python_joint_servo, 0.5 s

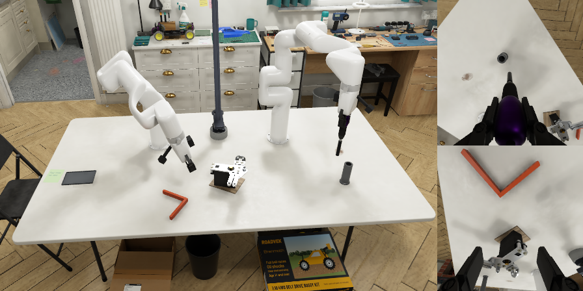R joints -67 33 90 121 -18 60 103, 492 -159 955, -11 27 -96, -94 -35 1, 80. L joints 3 -13 -25 111 -6 80 -152, 443 515 1103, 2 2 -100, 75 -66 1, 35. Camera 1769 -90 1938, -82 4 -58, 6 100 -2
right.servo_j([-1.164, 0.568, 1.579, 2.103, -0.319, 1.049, 1.792])
right.gripper.move(0.080)
left.servo_j([0.060, -0.229, -0.443, 1.932, -0.109, 1.389, -2.644])
left.gripper.move(0.035)

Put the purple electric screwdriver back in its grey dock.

left.servo_j([0.002, -0.113, -0.521, 1.899, -0.070, 1.300, -2.591])
left.gripper.move(0.000)
